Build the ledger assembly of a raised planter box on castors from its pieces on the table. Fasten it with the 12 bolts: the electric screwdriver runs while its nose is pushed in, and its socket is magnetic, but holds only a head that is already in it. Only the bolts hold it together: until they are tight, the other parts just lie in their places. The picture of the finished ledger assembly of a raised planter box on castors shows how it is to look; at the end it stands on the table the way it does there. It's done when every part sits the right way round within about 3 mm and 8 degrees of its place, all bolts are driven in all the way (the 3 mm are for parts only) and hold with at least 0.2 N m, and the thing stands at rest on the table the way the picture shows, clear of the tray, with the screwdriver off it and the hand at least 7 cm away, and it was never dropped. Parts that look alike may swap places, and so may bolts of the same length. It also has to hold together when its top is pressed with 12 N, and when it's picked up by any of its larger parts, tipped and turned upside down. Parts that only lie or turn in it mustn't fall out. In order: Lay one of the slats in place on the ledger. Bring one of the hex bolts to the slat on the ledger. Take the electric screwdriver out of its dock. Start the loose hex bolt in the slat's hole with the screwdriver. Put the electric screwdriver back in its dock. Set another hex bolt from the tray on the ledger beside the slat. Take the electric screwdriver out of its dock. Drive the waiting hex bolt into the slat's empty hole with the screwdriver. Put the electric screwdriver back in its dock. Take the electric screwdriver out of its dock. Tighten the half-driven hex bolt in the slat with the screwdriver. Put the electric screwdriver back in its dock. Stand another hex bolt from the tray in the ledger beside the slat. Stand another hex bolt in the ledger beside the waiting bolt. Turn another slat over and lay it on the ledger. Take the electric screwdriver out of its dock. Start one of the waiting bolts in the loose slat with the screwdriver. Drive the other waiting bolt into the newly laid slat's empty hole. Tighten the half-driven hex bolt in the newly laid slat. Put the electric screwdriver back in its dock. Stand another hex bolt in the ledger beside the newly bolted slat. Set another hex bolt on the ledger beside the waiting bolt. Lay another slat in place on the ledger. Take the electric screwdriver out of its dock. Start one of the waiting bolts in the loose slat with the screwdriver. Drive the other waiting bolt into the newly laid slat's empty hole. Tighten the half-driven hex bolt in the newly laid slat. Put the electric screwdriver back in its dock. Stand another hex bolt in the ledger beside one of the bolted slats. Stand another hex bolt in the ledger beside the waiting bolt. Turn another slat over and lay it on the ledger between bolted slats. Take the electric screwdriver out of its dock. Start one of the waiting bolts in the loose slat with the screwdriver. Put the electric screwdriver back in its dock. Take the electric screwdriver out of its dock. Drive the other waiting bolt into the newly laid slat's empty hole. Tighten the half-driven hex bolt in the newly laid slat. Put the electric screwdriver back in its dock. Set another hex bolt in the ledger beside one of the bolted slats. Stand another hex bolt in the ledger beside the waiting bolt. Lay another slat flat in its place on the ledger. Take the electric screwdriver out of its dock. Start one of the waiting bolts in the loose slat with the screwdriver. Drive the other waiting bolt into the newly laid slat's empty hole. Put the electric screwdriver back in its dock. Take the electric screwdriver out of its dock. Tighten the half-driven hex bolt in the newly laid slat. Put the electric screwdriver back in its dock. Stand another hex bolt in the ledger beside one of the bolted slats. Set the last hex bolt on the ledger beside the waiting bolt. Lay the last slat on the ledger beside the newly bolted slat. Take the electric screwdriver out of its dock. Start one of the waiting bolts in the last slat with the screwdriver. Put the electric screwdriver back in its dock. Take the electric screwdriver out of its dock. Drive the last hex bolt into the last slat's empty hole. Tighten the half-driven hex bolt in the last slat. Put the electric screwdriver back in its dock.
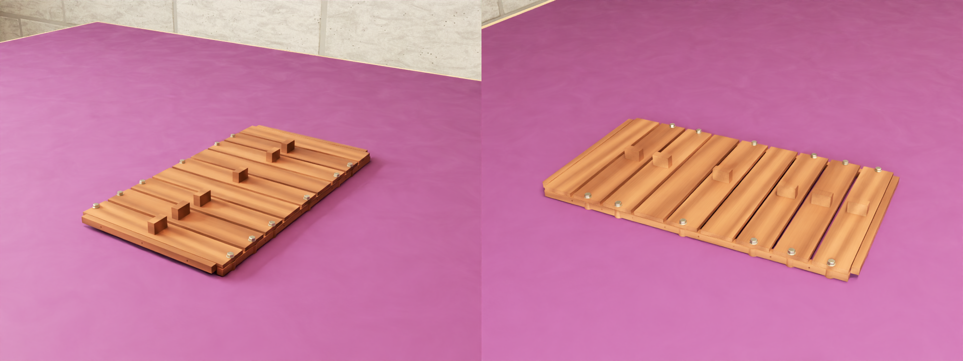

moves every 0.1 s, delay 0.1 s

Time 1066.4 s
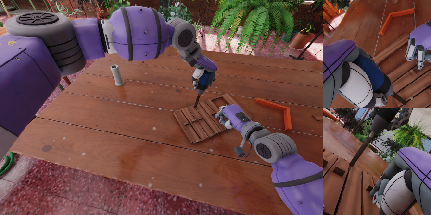C550 R564608335485584552475446580000t521544581i517547624m507544575r490540566e599584220 L542579352502600498405501470025t514474624i522431625m504436624r488436622e450523317 E513550

Lt506470489
L500499500
hold
hold
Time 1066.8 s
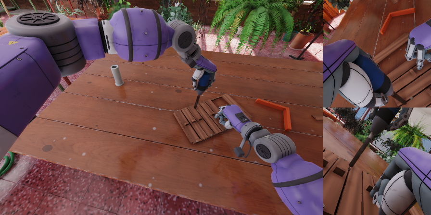C550 R564608335485584552475446580000t521544581i517547624m507544574r490540566e598584220 L542579352502600499405501470025t515474624i522431625m504436624r488436622e450524317 E513550

R500499500
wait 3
L500500500
L500502500
L499503500
L499505500
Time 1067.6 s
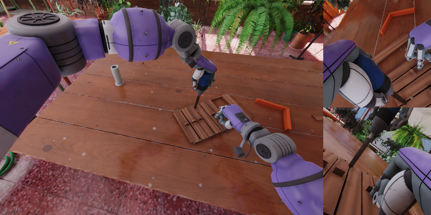C550 R564608335485584552475446580000t521544581i517547624m507544575r490540566e599584220 L542579352502600499405501470025t515474624i522431625m504436624r488436622e450524317 E513550

L500506500
L500505501
Lt504470489m501504498
L499504499
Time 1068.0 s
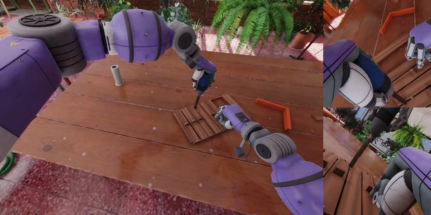C550 R564608335485584552475446580000t521544581i517547624m507544575r490540566e599584220 L542580352502600499405501470025t516474624i522431625m504437623r488436622e451524317 E513550

L499504498
L500504498
L500503499
L500500500
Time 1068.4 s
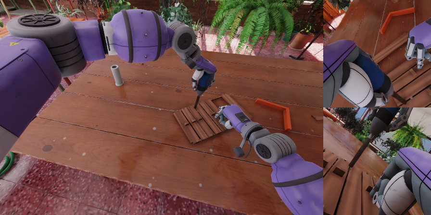C550 R564608335485584552475446580000t521544581i517547624m507544575r490540566e599584220 L542580352502600499405501470025t516474624i522431625m504436623r488436622e450524317 E513550

L499498500
L499496500
L500493500
L502489501i498521493
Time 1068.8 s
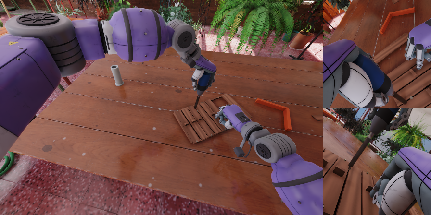C550 R564608335485584552475446580000t521544581i517547624m507544574r490540566e598584220 L542579352501600498405501470025t515474624i522431625m504436623r488436622e450524317 E513550

L503487502
L503487503
L502489502
hold
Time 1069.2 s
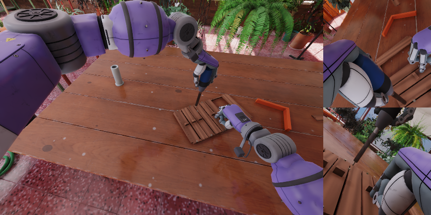C550 R564608335485584552475446580000t521544581i517547624m507544575r490540566e598584220 L543575353502600498405501470025t515474624i521431625m504436623r488436622e451522317 E513550

hold
hold
hold
hold
hold
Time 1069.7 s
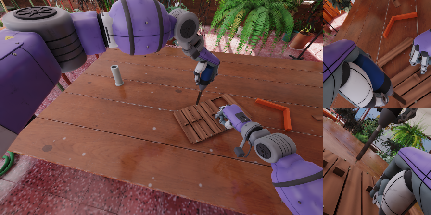C550 R564608335485584552475446580000t521544581i517547624m507544575r490540566e598584220 L543573353502600498405501470025t515474624i521431625m504436623r488436622e451521317 E513550

hold
L499497496t503471489
L500493489
L502493476e493489499
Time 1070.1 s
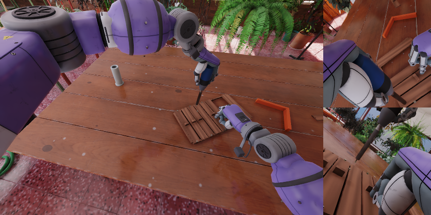C550 R564608335485584552475446580000t521544581i517547624m507544574r490540566e598584220 L543573352502600498405501470025t515474624i521431625m504436623r488436622e451521317 E513550

L504497462
L505500453499501501500
L504500452t505471489e496489499
L505499453
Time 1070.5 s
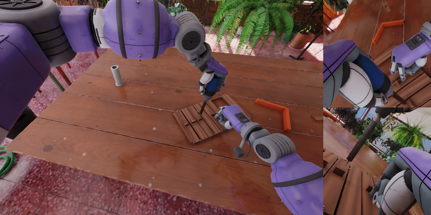C550 R564609335484584552475446580000t521544581i517547624m507544574r490540566e598584220 L545572335501600498404500471025t514474624i521431625m504436623r488436622e448518316 E513550

L505499454
L504499461
L502500472e504494500
L501500483t504471489
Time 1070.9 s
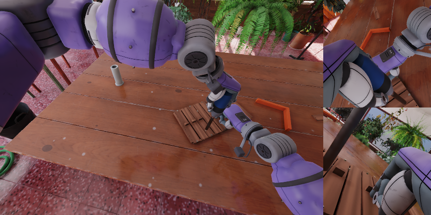C550 R564608335484584552475446580000t521544581i517547624m507544574r490540566e599584220 L546572319501600498404500471025t515474624i521431625m504436623r488436622e448513316 E513550

hold
L500499499
hold
hold
hold
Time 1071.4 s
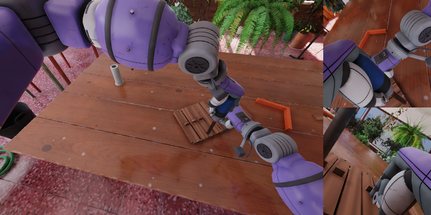C550 R564607335485584552475446580000t521544581i517547624m507544575r490540566e599584220 L546572314501600498404500471025t515474624i521431625m504436623r488436622e449512316 E513550

L500500499t503471489
L499502498
L498503498
L497503499
L497504499
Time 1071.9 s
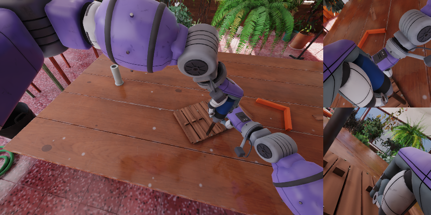C550 R564607335485584552475446580000t521544581i517547624m507544575r490540566e599584220 L546573314501600498404500471025t514473624i521431625m504436623r488436622e448513316 E513550

L498504499
L499504499
L500504499
L500505499
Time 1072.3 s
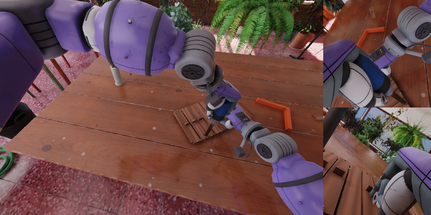C550 R564607335485584552475446580000t521544581i517547624m507544575r490540566e599584220 L545575313501600498404500471025t514473624i521431625m504436623r488436622e448514316 E513550

L500505500t505471489
L500504500
L500504500
L500504500
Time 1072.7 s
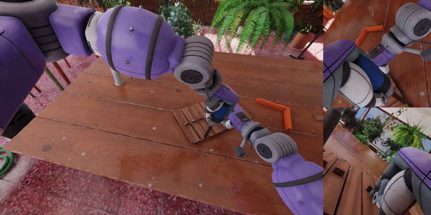C550 R564607335485584552475446580000t521544581i517547624m507544575r490540566e599584220 L545577313501600497404500471025t515473624i521431625m504436623r488436622e448515316 E513550

L500499500
hold
L500499500
hold
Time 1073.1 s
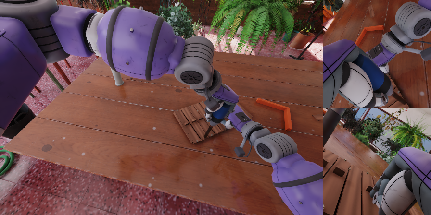C550 R564607335485584552475446580000t521544581i517547624m507544575r490540566e599584220 L545577313501600498404500471025t515474624i521431625m504436623r488436622e448516316 E513550

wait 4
L499498500
L499497499
Lt504471489
hold
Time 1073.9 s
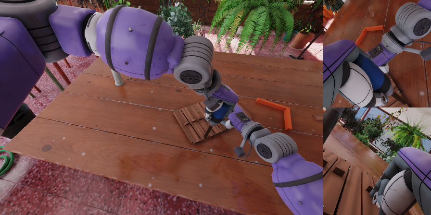C550 R564607335485584552475446580000t521544581i517547624m507544575r490540566e599584220 L545577313501600497404500471025t515474624i521431625m504436623r488436622e447515316 E513550

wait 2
L499500499
L499501500
L500502500
L500502500
L500499500
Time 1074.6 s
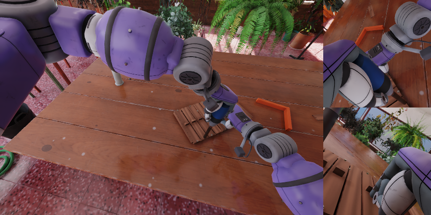C550 R564607335485584552475446580000t521544581i517547624m507544575r490540566e599584220 L545577313501600498404500471025t515474624i521431625m504436623r488436622e447516316 E513550

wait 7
L500498500
hold
L500497500
L500498499
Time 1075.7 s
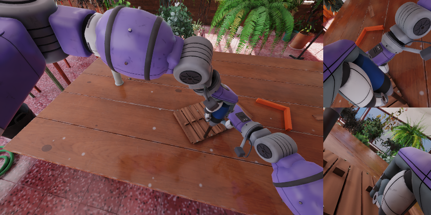C550 R564607335485584552475446580000t521544581i517547624m507544575r490540566e599584220 L545577313501600497404500471025t515474624i521431625m504436623r488436622e447516316 E513550

hold
hold
L500500500
L500501500
L500501500
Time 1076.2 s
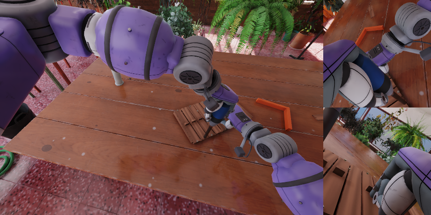C550 R564607335485584552475446580000t521544581i517547624m507544575r490540566e599584220 L545577313501600498404500471025t515474624i521431625m504436623r488436622e447516316 E513550

L500501500t503471489
L500502500
L500499500
hold
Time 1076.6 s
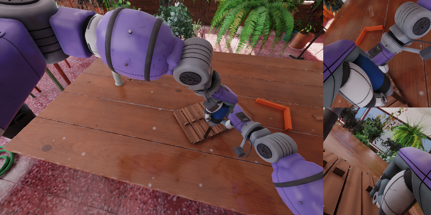C550 R564607335485584552475446580000t521544581i517547624m507544575r490540566e599584220 L545578313501600497404500471025t515473624i521431625m504436623r488436622e447516316 E513550

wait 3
Lm500505498
hold
hold
L500501500
L500503500
L500505500
L500505500t505471489
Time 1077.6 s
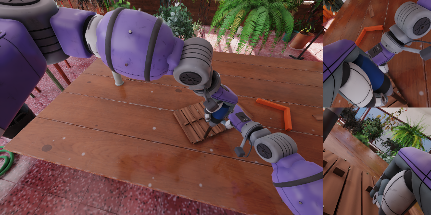C550 R564607335485584552475446580000t521544581i517547624m507544574r490540566e599584220 L545578313501600497404500471025t514473624i521431625m504436623r488436622e447516316 E513550

hold
L500504500
hold
hold
